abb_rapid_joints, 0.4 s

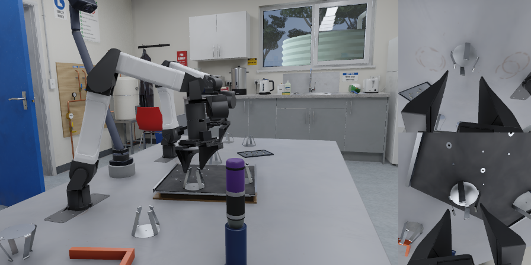R joints 28 16 93 68 97 63, 348 -126 89, 10 -8 -99, 58 81 -1, 57. L joints 9 -6 116 71 98 96, 296 242 91, 1 13 -99, -100 5 0, 60. Camera 672 -941 344, -34 93 -16, 94 34 -3
T_ROB_R: MoveAbsJ [27.9,15.7,93.0,68.3,96.7,63.2], vmax, fine, tool0;
T_ROB_R: g_MoveTo 56.6;
T_ROB_L: MoveAbsJ [9.0,-6.5,116.4,70.8,97.6,96.1], vmax, fine, tool0;
T_ROB_L: g_MoveTo 59.6;

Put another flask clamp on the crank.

T_ROB_R: MoveAbsJ [27.9,15.8,92.8,68.3,96.7,63.2], vmax, fine, tool0;
T_ROB_L: MoveAbsJ [8.8,-5.6,119.4,68.3,97.3,96.1], vmax, fine, tool0;
T_ROB_L: g_MoveTo 59.1;
